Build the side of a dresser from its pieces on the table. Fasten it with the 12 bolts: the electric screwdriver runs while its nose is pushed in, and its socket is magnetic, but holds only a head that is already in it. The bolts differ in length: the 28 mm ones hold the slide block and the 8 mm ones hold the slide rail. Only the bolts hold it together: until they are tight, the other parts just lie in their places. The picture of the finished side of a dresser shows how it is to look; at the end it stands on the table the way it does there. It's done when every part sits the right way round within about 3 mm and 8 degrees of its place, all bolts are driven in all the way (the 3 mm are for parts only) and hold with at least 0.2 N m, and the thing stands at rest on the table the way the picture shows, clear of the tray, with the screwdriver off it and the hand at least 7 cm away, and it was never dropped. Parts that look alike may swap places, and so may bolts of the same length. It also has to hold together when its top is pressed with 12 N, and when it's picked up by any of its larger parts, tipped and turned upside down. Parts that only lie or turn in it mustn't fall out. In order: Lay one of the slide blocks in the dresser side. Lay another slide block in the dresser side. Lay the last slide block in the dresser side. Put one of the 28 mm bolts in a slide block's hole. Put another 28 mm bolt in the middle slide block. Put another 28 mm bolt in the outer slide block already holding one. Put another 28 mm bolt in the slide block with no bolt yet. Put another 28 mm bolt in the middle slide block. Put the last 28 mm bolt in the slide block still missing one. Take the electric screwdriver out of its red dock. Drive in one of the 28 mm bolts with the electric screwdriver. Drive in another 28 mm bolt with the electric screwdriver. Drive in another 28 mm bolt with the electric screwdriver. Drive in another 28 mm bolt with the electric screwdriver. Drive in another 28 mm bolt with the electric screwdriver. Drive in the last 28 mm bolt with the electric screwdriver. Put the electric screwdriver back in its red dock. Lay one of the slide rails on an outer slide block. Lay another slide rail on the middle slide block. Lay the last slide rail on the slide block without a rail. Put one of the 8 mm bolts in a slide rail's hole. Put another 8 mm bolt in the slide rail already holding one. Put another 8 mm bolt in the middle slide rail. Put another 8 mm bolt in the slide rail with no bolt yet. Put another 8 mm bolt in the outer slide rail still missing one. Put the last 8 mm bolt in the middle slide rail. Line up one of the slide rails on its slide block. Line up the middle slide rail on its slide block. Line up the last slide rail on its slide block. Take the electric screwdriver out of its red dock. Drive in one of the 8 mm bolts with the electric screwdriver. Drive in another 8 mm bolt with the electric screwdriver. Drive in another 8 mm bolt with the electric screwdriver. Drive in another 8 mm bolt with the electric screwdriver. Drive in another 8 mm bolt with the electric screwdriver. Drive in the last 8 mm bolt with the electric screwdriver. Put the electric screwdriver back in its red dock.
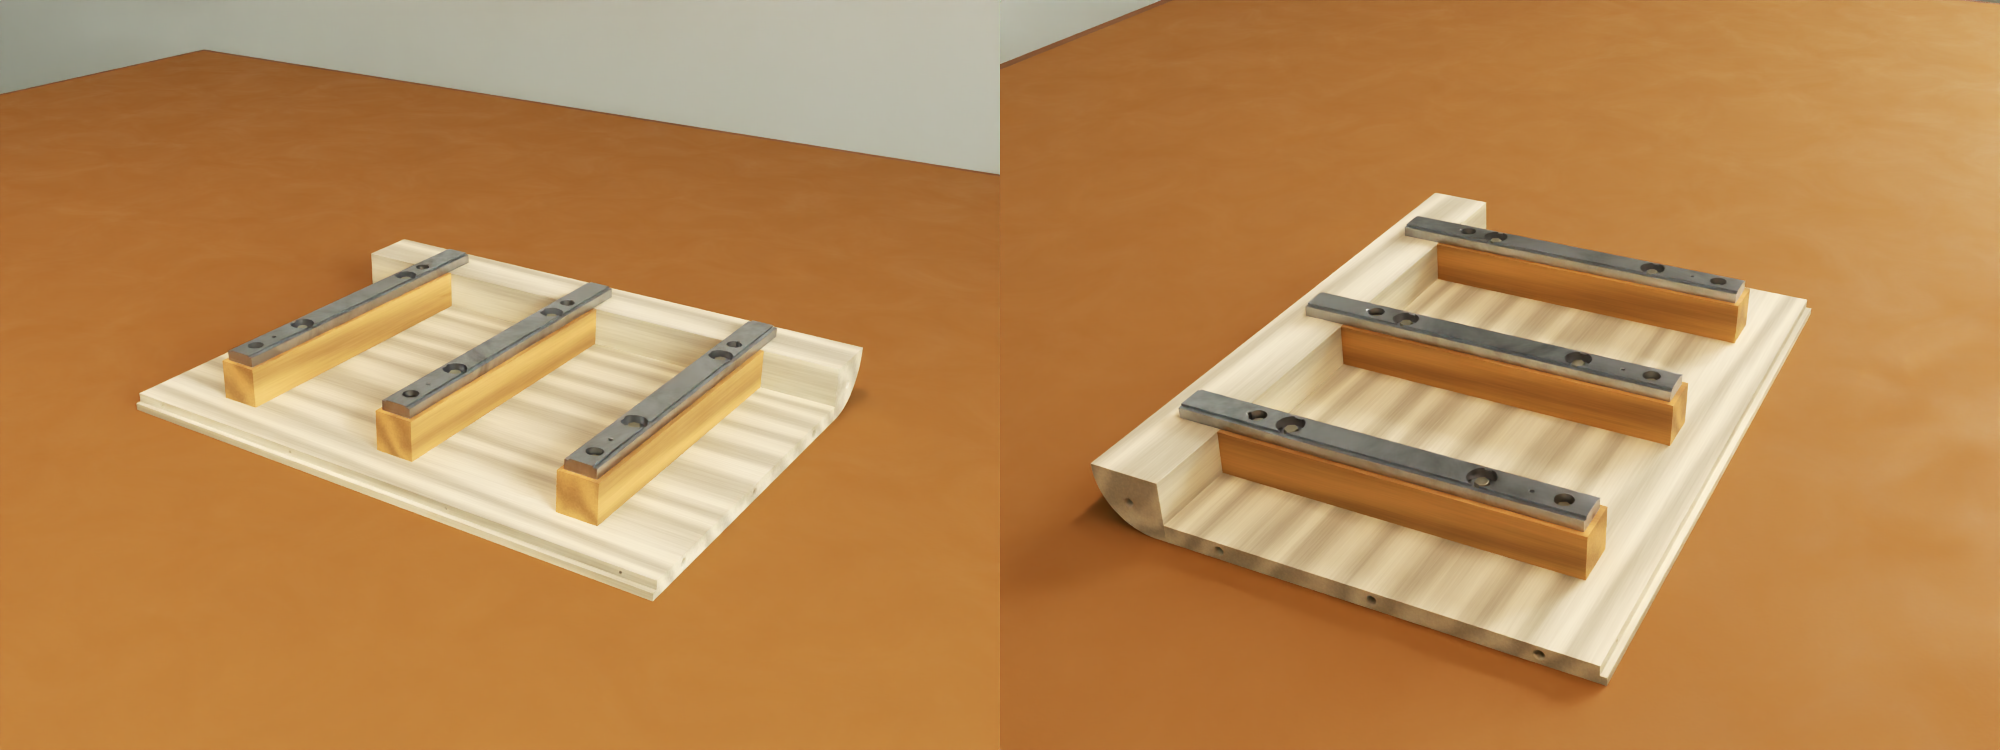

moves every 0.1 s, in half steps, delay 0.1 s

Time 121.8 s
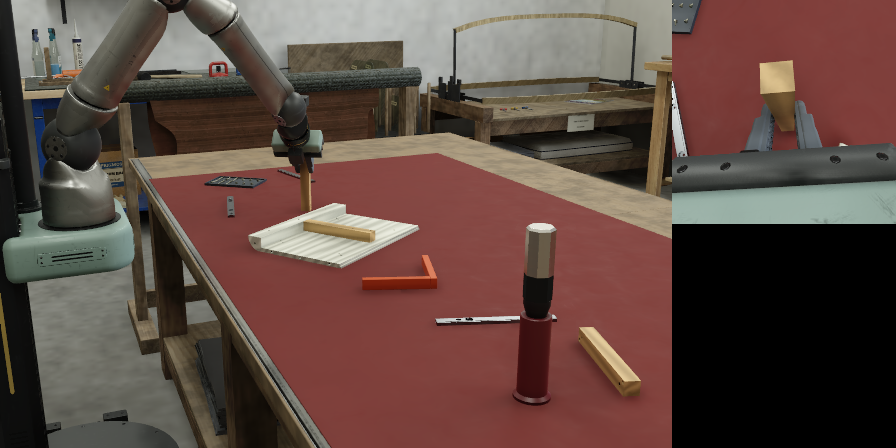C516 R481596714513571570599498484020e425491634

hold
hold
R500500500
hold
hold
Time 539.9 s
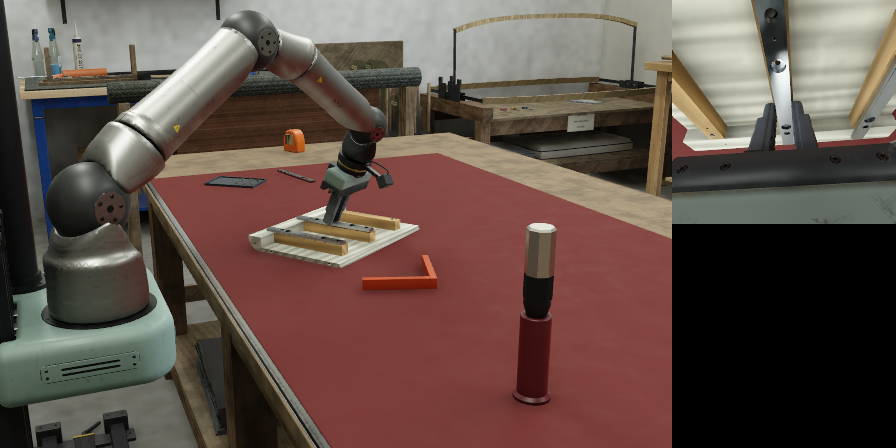C516 R500614656466592521445499416016e466515582

hold
hold
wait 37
R500504500500500500515
R500504500500500500512
hold
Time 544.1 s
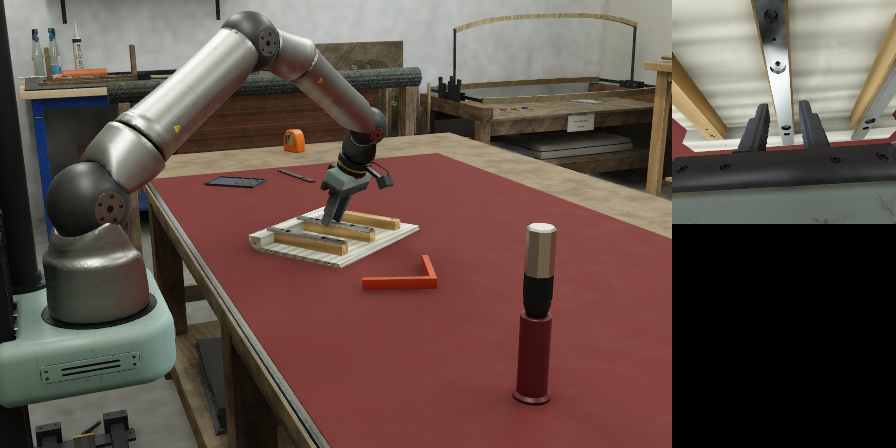C516 R500615656466592521445499416028e467515582

hold
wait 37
R500498500
R500494500
R502486501
R503478502498502499500
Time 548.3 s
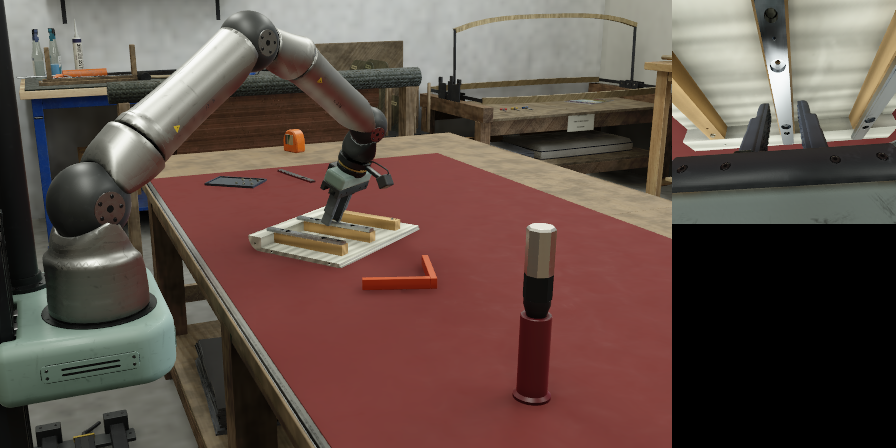C516 R500613656466592521445499416028e466515582

R509468504498504496500
R517460507496508492500
R529462510492512490500
R536468512489514488504
R534480513491514489500
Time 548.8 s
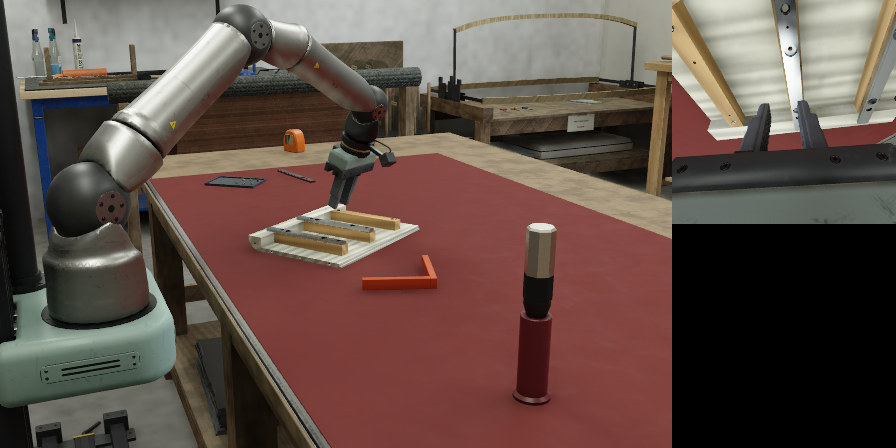C516 R506603658475595518438498422032e463513583

R528490512492512490500
R521498509494508494500
R511498505496504495500
R504500501
hold
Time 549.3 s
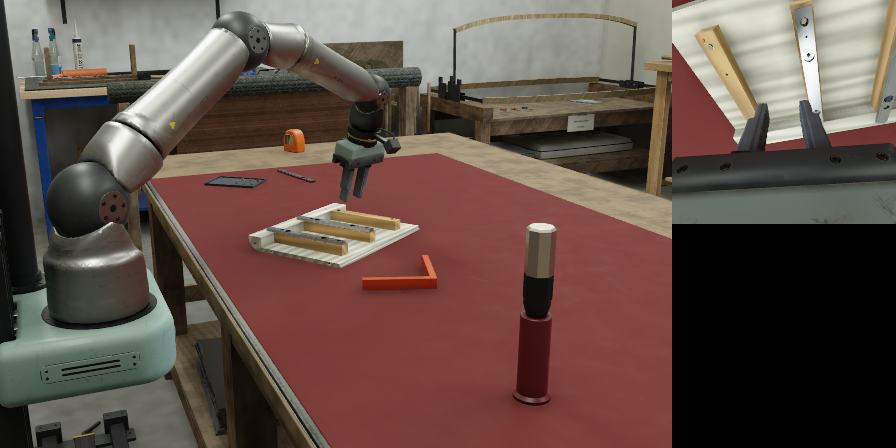C516 R511602659482597514433498426032e462515586

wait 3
B500501500
B500504500
B500510500
B500518500
B500525500
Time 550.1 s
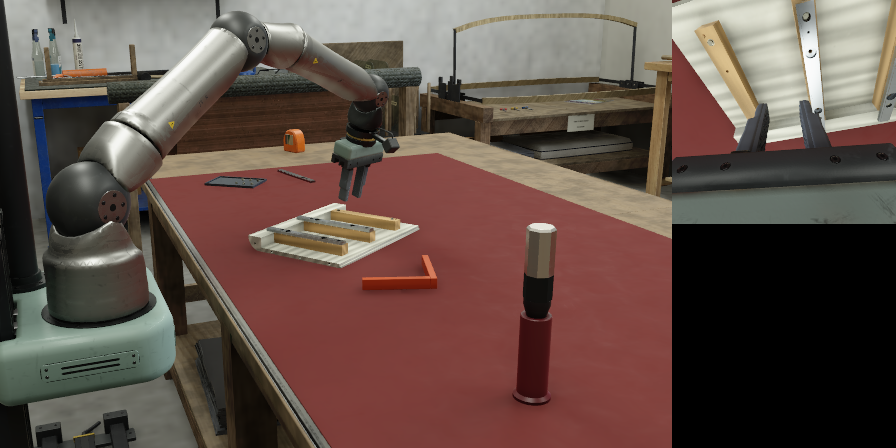C516 R510602662482597515433498426032e460515590

B500531500
B501536500
B501541500
B500547500
B500552501
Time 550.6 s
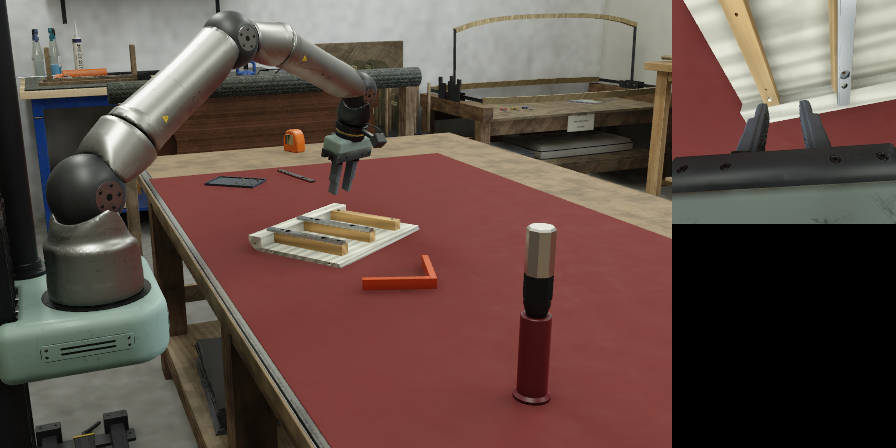C516 R503602680482597514433498426032e453515609

B500557501
B501560500
B501564500
B500566500
B501569500
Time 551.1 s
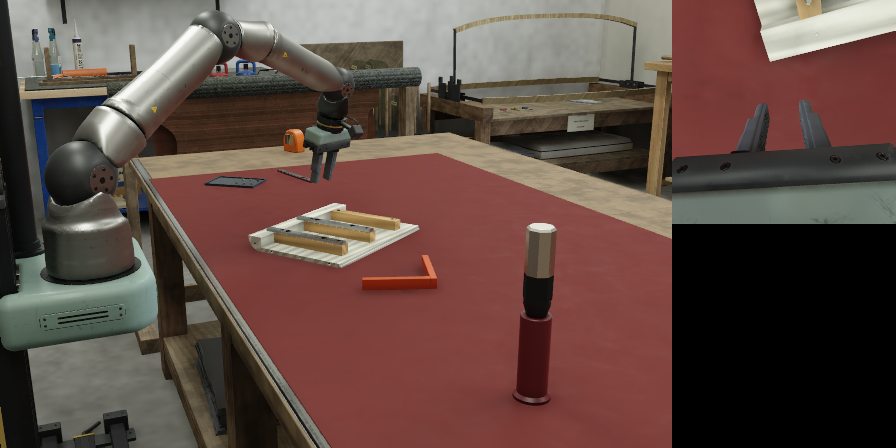C516 R491602711482597514433498426032e441515641

B501570500
B500571501
B501572501
B501572500
B500571500
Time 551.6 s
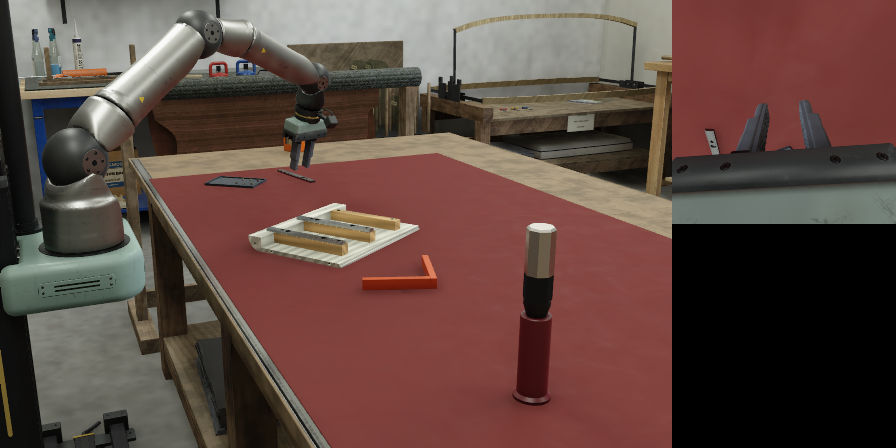C516 R477602748482597514433498426032e427515678

B501569500
B501568500
B501565500
B501562501
B500557501
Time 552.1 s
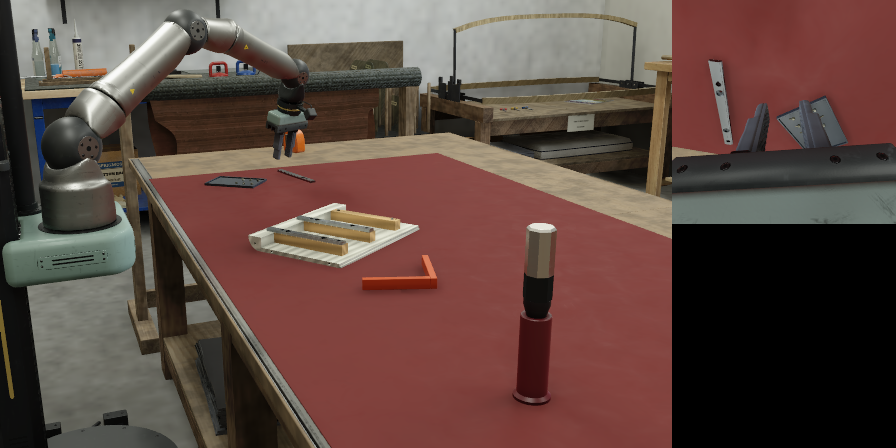C516 R464602783482597514433498426032e414515712

B500554500
B501549500
B501544500
B500538500
B500532500
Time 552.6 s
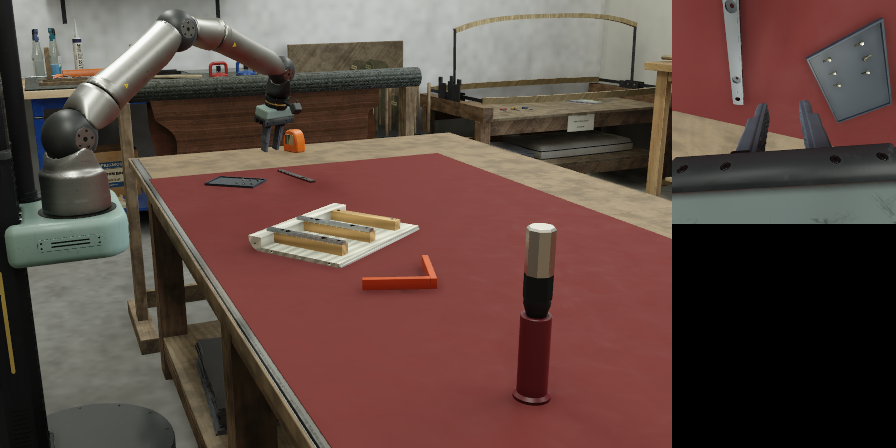C516 R454602808482597514433498426032e405515736

B501526500
B501520500
B500513500
B500506500
hold
